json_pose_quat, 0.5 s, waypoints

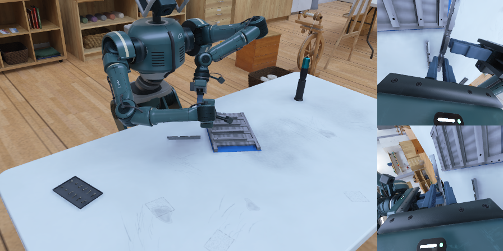R 419 -10 895, -62 63 -46, 33 -33 -89, 21. L 370 -22 894, 33 -34 -88, 62 -62 47, 13. Base. Camera 1356 -873 1575, -67 54 -50, 62 79 3
{"right": {"position": [0.419, -0.010, 0.895], "rotation": [0.479, -0.790, -0.328, 0.195], "gripper": 0.021}, "left": {"position": [0.370, -0.022, 0.894], "rotation": [0.226, 0.896, 0.370, 0.093], "gripper": 0.013}, "base": [0.000, 0.000, 0.000]}

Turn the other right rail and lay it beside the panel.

{"right": {"position": [0.411, -0.001, 0.890], "rotation": [0.481, -0.789, -0.328, 0.196]}, "left": {"gripper": 0.000}}
